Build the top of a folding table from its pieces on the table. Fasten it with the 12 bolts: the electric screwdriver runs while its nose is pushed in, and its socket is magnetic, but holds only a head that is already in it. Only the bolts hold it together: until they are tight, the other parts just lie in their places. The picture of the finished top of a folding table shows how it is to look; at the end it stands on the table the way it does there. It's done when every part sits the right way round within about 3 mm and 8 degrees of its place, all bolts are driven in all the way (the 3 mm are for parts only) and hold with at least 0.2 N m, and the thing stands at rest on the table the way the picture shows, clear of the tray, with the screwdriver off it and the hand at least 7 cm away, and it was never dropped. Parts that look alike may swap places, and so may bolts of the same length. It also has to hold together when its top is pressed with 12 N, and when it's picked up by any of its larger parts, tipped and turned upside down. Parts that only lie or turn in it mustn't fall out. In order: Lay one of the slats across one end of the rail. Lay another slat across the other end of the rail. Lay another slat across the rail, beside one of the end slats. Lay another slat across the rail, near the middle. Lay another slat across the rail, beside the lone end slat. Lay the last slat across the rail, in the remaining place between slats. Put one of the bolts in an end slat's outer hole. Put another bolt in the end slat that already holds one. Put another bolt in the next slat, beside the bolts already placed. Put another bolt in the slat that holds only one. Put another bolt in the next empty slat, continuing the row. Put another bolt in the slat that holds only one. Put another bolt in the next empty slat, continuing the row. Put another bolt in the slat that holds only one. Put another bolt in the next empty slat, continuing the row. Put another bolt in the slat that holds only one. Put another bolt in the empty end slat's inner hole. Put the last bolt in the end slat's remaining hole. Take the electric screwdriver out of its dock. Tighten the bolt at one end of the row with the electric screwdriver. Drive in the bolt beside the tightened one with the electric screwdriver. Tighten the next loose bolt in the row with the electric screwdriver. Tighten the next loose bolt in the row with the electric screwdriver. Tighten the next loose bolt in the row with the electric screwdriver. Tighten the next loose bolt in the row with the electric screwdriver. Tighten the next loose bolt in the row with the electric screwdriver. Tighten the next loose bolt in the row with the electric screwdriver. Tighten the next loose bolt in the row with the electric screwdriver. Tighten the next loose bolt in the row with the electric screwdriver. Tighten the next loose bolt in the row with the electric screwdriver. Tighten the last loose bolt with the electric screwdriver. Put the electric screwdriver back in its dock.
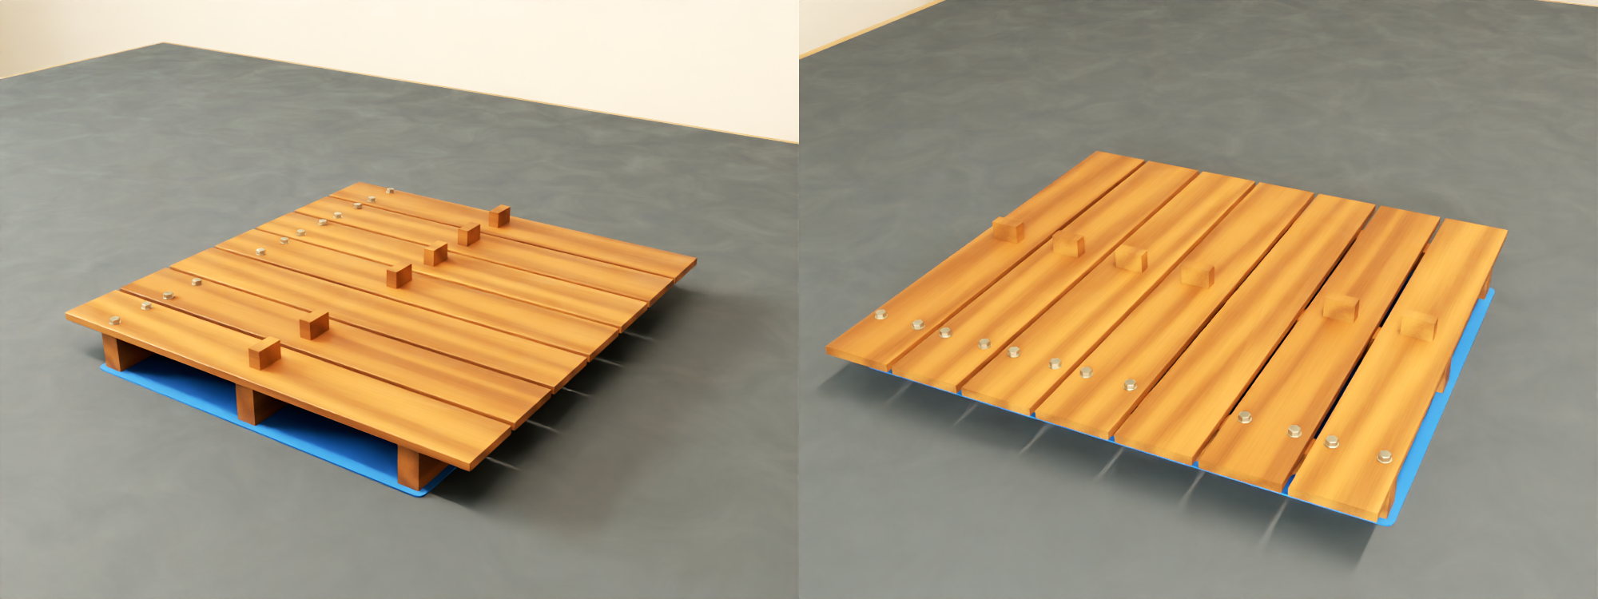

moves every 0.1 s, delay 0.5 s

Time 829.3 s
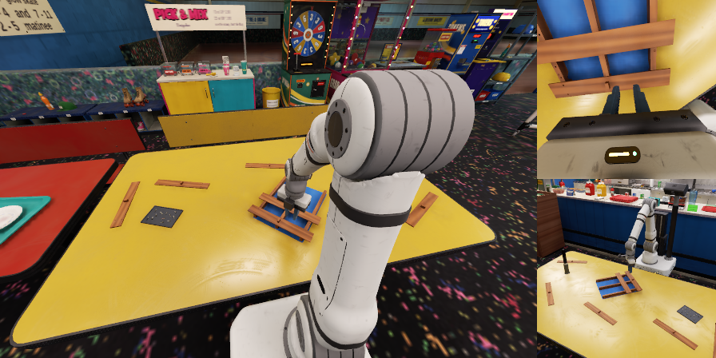C541 R527639359500600501581501441024e530518291 E489541

hold
hold
R500500500
hold
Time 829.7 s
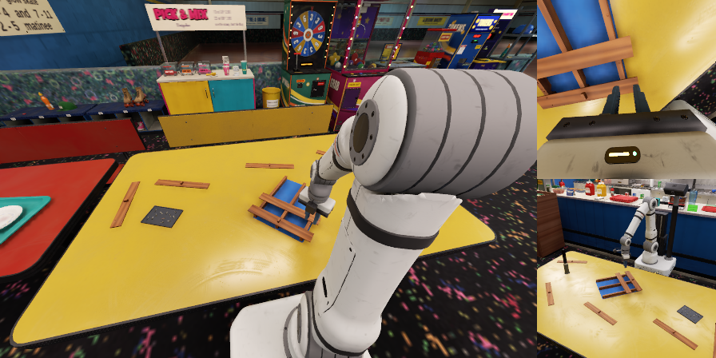C541 R542638354500600501577501436024e532517287 E489541

hold
hold
hold
hold
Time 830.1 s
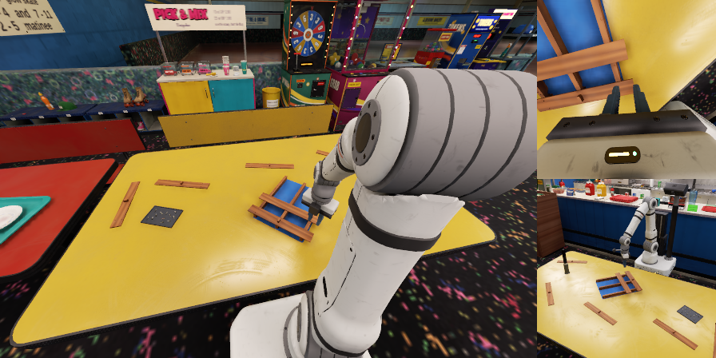C541 R543638354501600501576500435024e532517287 E489541

R500497500
R500492500e500492500
R500485500e500484501
R500479500e500476502
R500474500e500473501
R500469500e500468501
R500466500e500463502
R500464499e501459504
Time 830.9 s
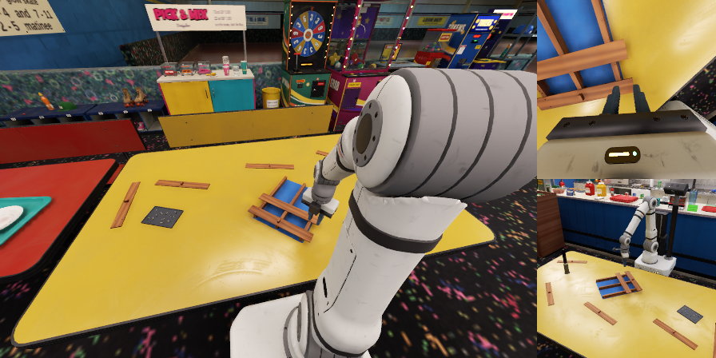C541 R543638354501600501576500435024e532517287 E489541

R500464499e501455507
R500466499e502452511
R500469499e502450514
R500473499e503451516
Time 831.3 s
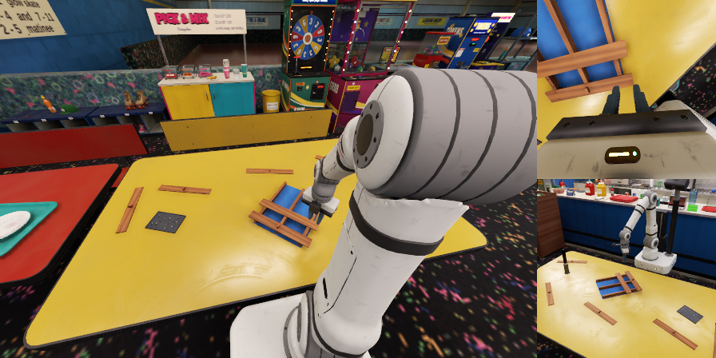C541 R543635354501600501576500435024e532517285 E489541

R500478499e503454517
R500485499e503460518
R499492499e503469516
Re502479513
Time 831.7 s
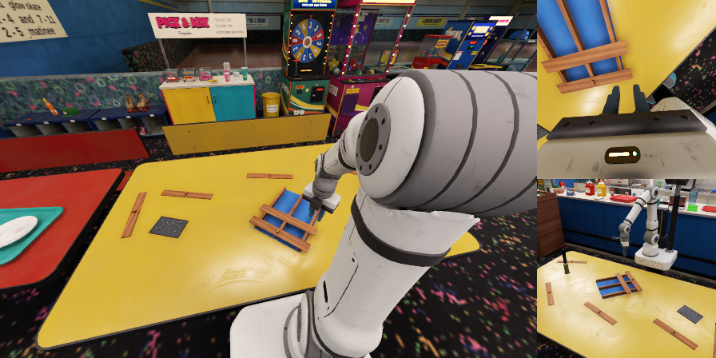C541 R543632354500600500576500435024e531516283 E489541

hold
hold
hold
hold
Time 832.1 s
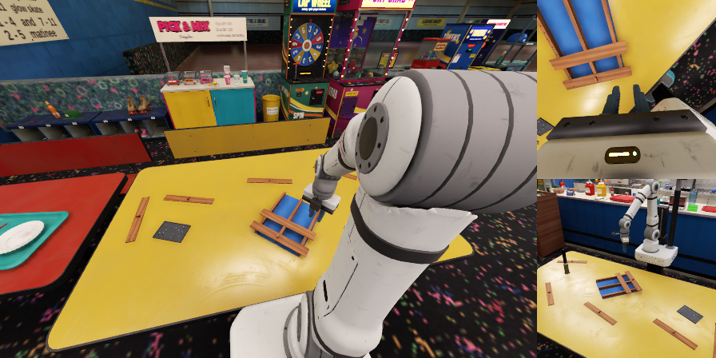C541 R543635354501600500576500435024e532517285 E489541

hold
hold
hold
hold
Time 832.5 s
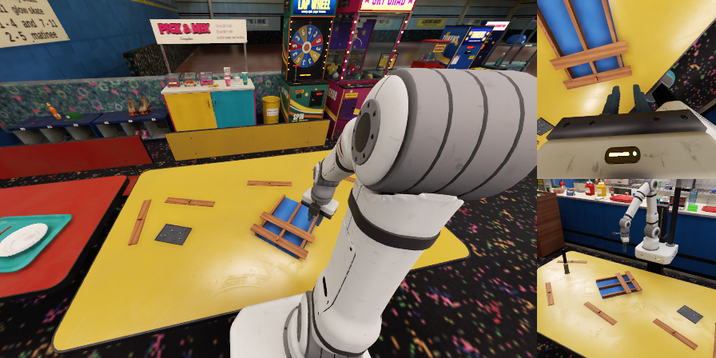C541 R543638354501600501576500435024e532517287 E489541

B500500498
R503500500500501500500 B499500492
R507500499500502500500 B498500482
R512499498500503500500 B497500468
R516499498500505500500 B496500455
R519500498500506500500 B495500442
R521500496500506500500 B494500430
R521499495500506500500 B494500419
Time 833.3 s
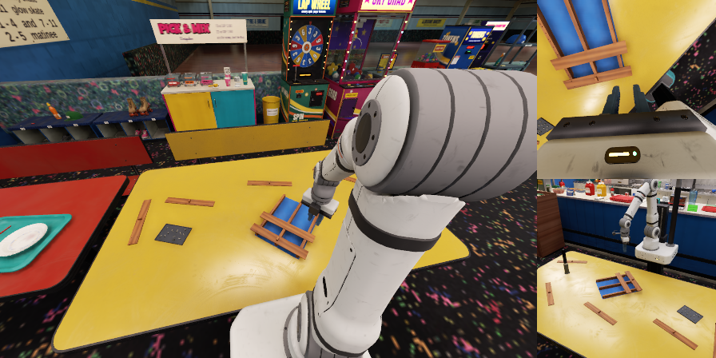C541 R544638353501600501576500435024e532517287 E489541

R519500496500506500500 B493499408
R519500497500505500500 B493500398
R517500495500505499500 B492500389
R516499495500505499500 B493499383
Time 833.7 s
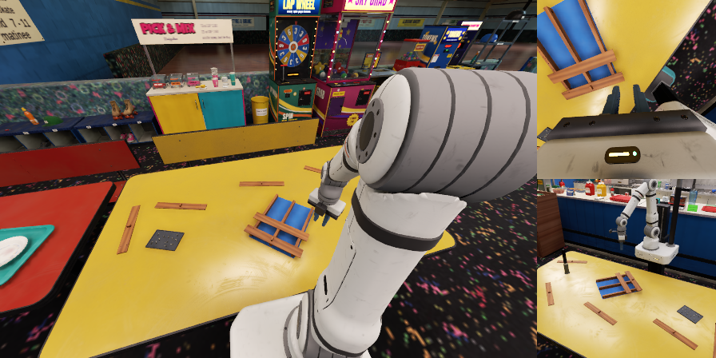C541 R550638353500600501571500429024e534517287 E489541

R513500497500504500500 B492499380
R510500498500503500500 B491500375
R506500496 B491499374
R505500497 B492497376
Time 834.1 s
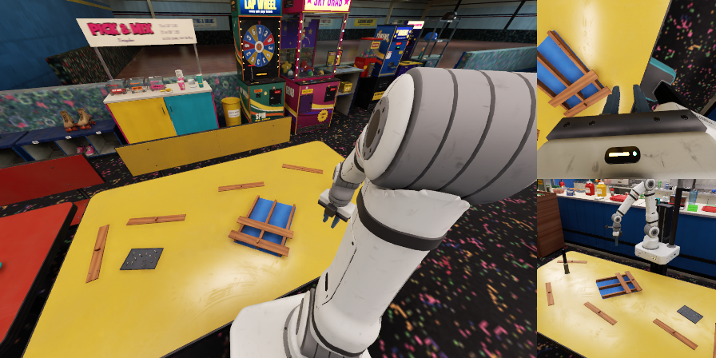C541 R558638351500600501565501424024e536517287 E489541

B491499379
R496500500 B488501384
R491497498501499499500 B492496395
R494501507500497500500 B493494401
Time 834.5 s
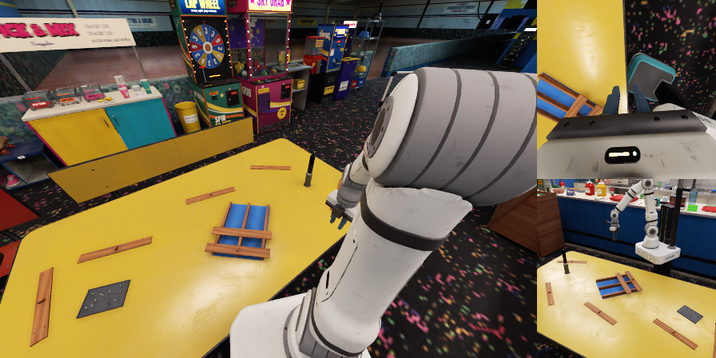C541 R563638350500600501561500421024e538517288 E489541

R492501507500496501500 B493498412
R482498499500496500500 B494497420
R485500504500495500500 B498494434
R487503509499495500500 B497496447
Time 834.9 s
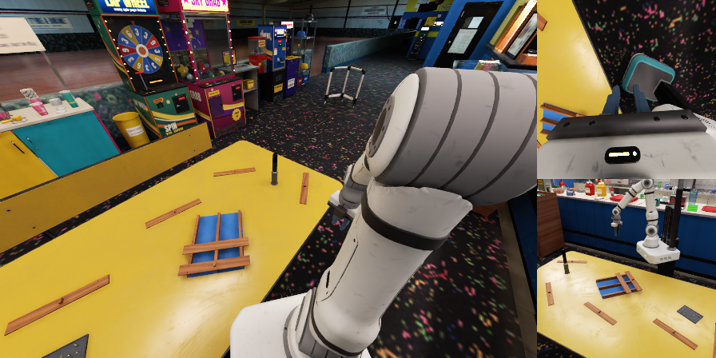C540 R564637350501600501561500421024e539517289 E489541

R479498502500494500500 B497497458
R478498502501494500500 B498495472
R483501507500494500500
R483501504500495500500
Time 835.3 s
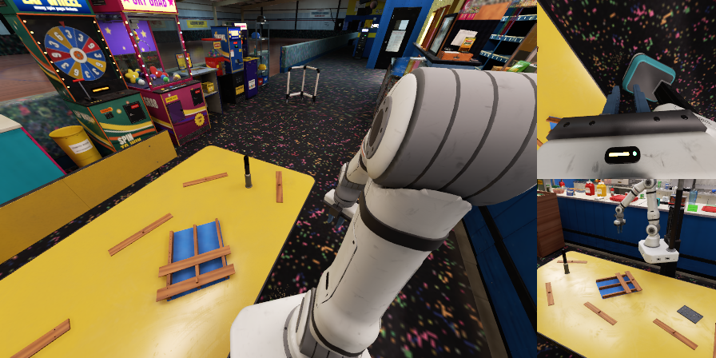C541 R559638351501600501565500424024e536517288 E489541

R484499501500496500500
R490500501500497501500
R494500501500498501500
R496500500
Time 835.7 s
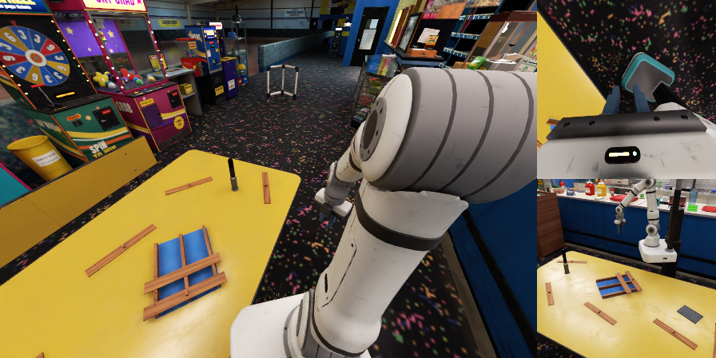C541 R551638353501600501571500430024e533517287 E489541

R498499500500499500500
hold
hold
R500500500
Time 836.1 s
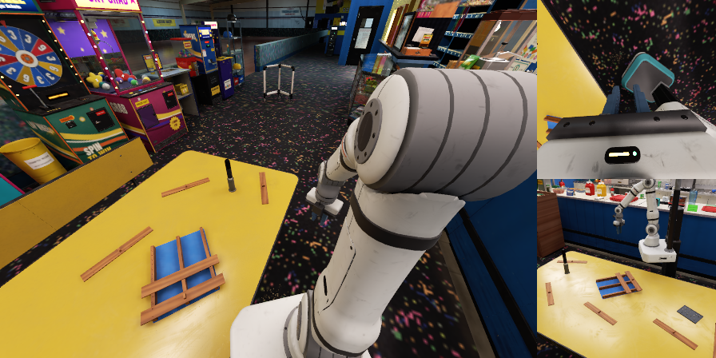C541 R546638354500600501575500434024e532517287 E489541

B500500500
hold
hold
hold
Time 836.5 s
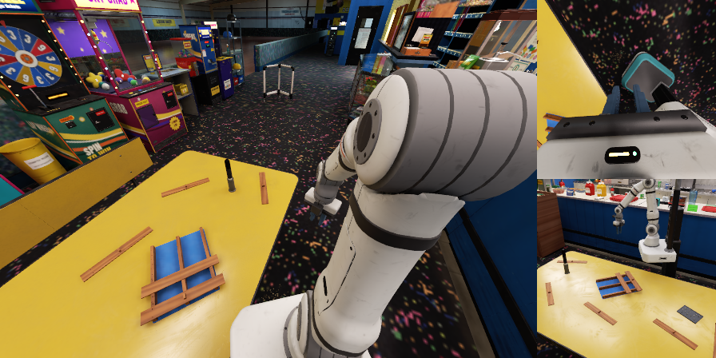C541 R545638354500600501576500435024e532517287 E489541

B500500500
B505500498
R502500500 B512500495
R503500501500501500500 B520500492
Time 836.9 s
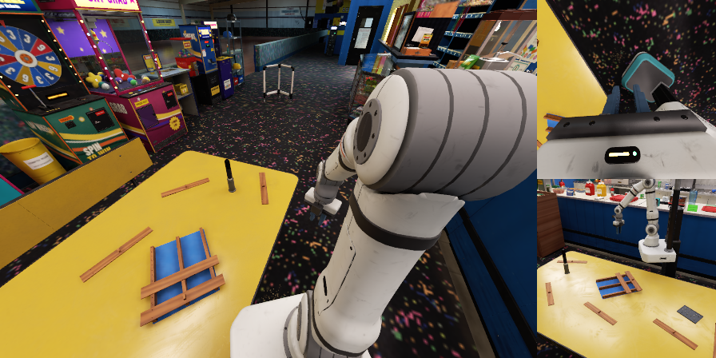C541 R545638354500600501576500435024e532517287 E489541

R504500501 B529500490
R503500500500501500500 B536501489
R502501500500501500500 B542501486
R502501500 B546501482
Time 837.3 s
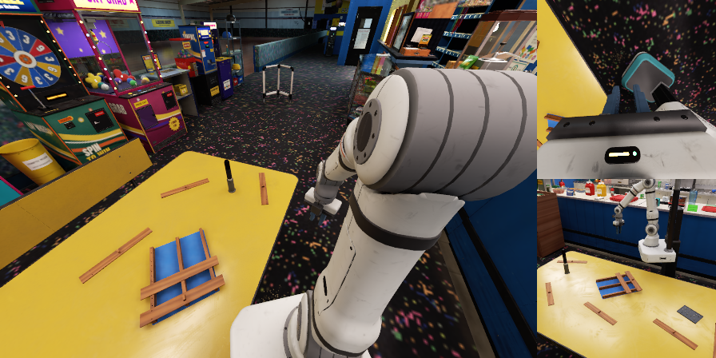C541 R545638354500600501576500435024e532517288 E489541

R504500499500502500500 B551500478
R505500500 B553500475
R505500500499502500500 B554500473
R503500499 B554500474
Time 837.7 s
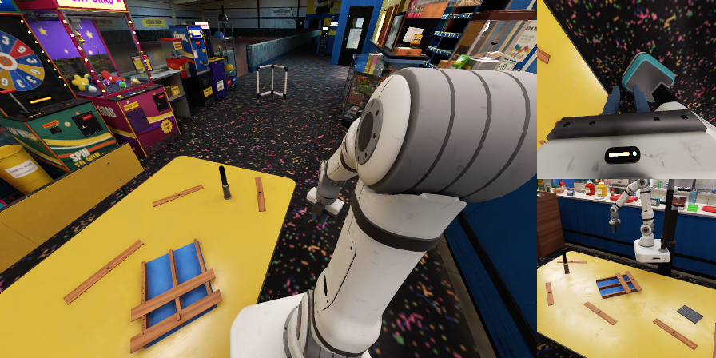C541 R546638353500600501575501434024e533517287 E489541

R502500499 B552499473
R501500500 B548499474
B544499478
R499499500 B540498482
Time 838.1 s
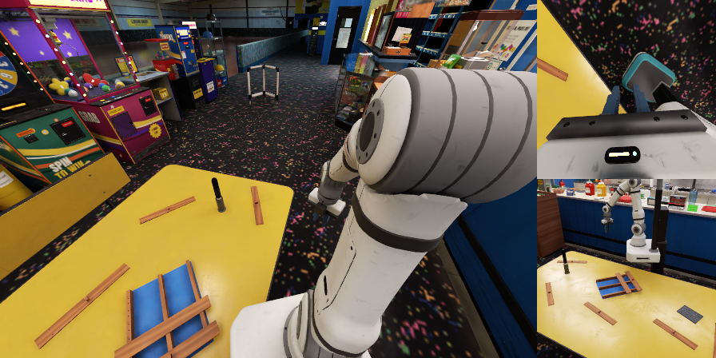C541 R548638353500600501573500432024e533517287 E489541

R498500501500499500500 B533498485
R496500501500498500500 B525498490
R495500499501497500500 B518497497
R494500501 B510496501
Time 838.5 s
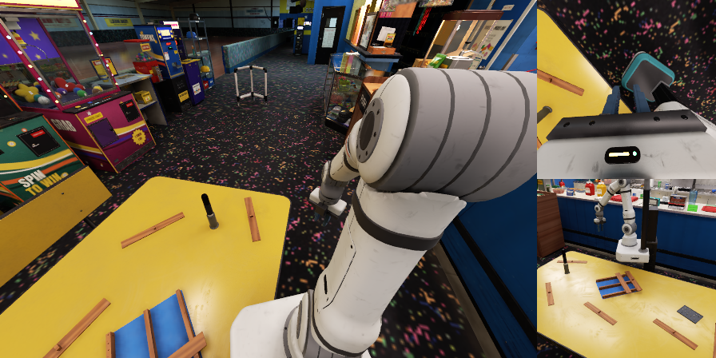C541 R549638353500600501573500432024e533517288 E489541

R494499501500498500500
R496499499
R498500500500499500500
hold
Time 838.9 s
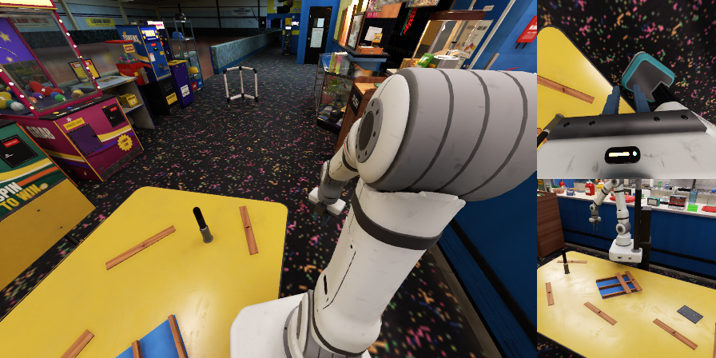C541 R547638353500600501575500433024e533517287 E489541

hold
hold
hold
hold
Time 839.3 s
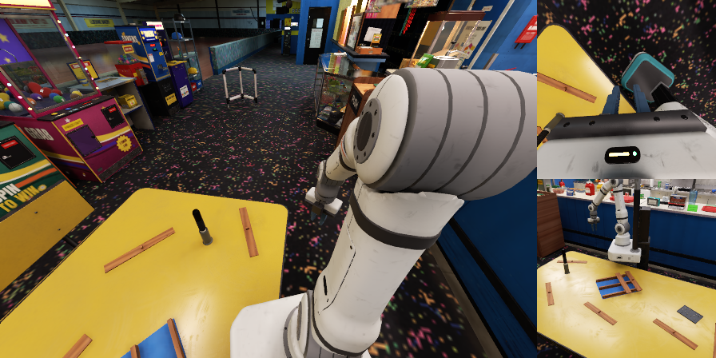C541 R545638354500600501576500435024e532517288 E489541

hold
hold
B500500500
hold
hold
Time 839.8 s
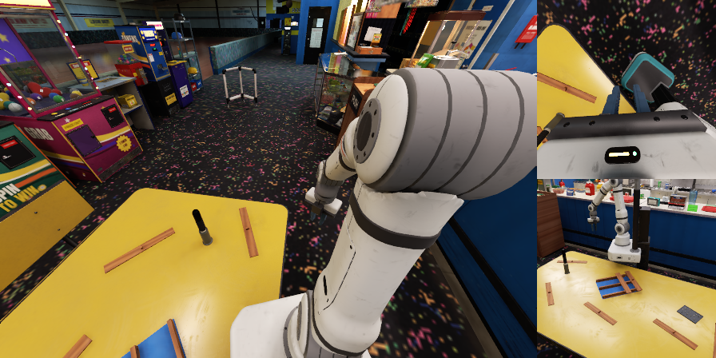C541 R545638354500600501576500435024e533517288 E489541

hold
B499500501
R498500501 B501500508
R493500501500498500500 B503500521
R485500502500495500500 B505500539
R479500502500493500500 B507500557
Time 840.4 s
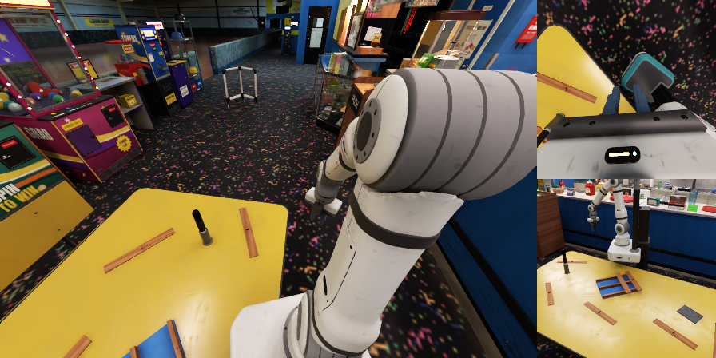C541 R545638354500600501576500435024e533517288 E489541

R474500501500493500500 B510501574
R473500501500492500500 B512502590
R474500501500492500500 B514502603
R477500500500493500500 B515503611
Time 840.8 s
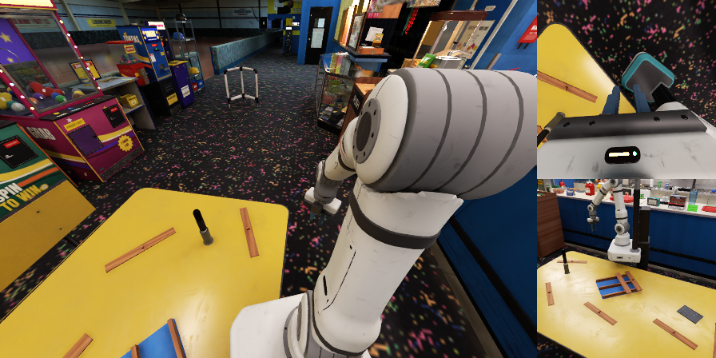C541 R543638354500600501577500436024e531517288 E489541

R481500500500495501500 B514503614
R489500499500497501500 B513504613
R496500498 B512506605
R501500499500501500500 B511507593
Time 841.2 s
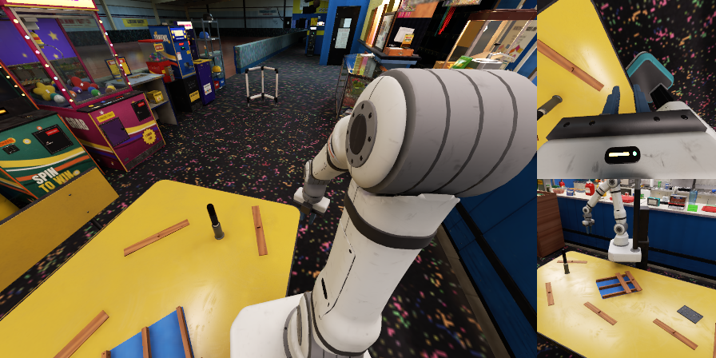C541 R533638355501600501584500445024e529517288 E489541

R508500500500504500500 B509507577
R518500500500506500500 B505507560
R524499498500507500500 B504509538
R525500500500508500500
